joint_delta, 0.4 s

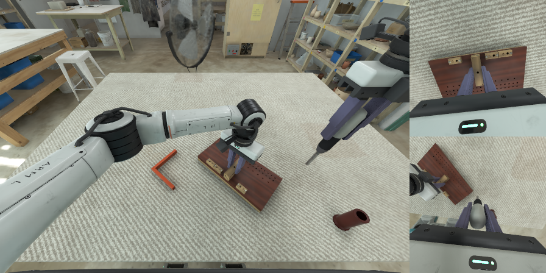R joints 125 66 -106 109 -72 100 43, 398 -331 288, 0 0 -100, 0 -100 0, 34. L joints 76 -8 -89 68 -104 88 -148, 432 -112 63, 0 0 -100, 70 71 0, 23. Torso joints 347. Base. Head 0 48. Camera 149 0 555, 67 0 -74, 0 -100 0

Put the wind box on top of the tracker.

R501500501500501501500466 L498501499501498498501515
